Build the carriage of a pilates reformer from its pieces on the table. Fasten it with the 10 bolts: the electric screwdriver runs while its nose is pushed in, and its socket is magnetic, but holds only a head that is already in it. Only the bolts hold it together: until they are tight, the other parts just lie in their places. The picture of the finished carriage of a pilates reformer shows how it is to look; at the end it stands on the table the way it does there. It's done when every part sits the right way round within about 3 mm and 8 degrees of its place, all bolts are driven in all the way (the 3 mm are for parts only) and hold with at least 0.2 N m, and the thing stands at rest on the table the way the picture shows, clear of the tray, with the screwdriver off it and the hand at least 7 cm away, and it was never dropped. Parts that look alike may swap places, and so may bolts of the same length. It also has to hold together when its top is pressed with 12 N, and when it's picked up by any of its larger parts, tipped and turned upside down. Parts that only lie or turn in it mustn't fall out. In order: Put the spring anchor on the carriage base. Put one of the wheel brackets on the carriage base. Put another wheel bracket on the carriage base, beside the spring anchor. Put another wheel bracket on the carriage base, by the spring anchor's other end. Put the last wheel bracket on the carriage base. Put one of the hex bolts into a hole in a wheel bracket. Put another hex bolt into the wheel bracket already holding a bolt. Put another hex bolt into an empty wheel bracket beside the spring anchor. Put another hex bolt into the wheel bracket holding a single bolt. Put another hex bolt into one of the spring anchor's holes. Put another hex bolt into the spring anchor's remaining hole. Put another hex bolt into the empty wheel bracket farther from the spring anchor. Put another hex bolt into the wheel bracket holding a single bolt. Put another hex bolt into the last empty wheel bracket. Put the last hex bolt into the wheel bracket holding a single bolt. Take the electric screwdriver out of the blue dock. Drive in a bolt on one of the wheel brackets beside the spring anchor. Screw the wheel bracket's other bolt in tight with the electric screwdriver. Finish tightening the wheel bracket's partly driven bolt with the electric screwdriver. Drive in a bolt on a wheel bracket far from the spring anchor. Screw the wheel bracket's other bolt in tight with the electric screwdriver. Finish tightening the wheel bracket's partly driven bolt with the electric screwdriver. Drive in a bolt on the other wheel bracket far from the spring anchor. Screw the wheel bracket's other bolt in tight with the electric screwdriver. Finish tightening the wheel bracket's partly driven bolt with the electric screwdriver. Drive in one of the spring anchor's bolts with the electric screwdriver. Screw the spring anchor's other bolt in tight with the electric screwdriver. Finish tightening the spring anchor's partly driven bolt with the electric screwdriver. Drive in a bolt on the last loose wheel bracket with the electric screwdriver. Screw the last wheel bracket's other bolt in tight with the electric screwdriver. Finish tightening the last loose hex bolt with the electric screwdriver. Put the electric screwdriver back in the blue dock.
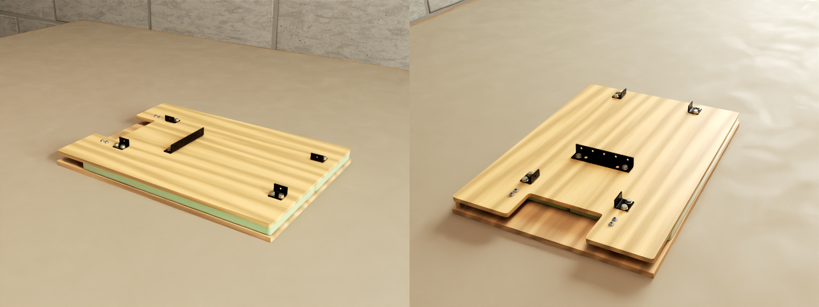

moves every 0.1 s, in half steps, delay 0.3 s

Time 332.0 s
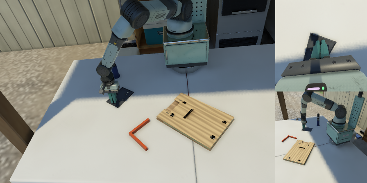C542 R430717478498600493401499513006e483595484

R551476486487568506500
R549484487487572508500
R544486489486572510500
R542490490488570512500
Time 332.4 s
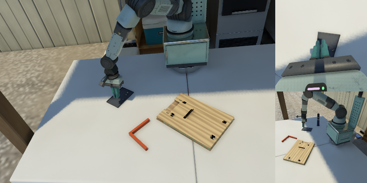C542 R440706475491599487412498548006e494581485

R541492494492570513500
R541494498494568513500
R543494499496570514500
R541496496498570516500
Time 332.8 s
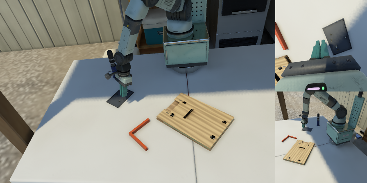C542 R449704473477596486445500584006e499575486

R541496496500570516500
R541498498502570514500
R541498498502570514500
R540498500504566515500
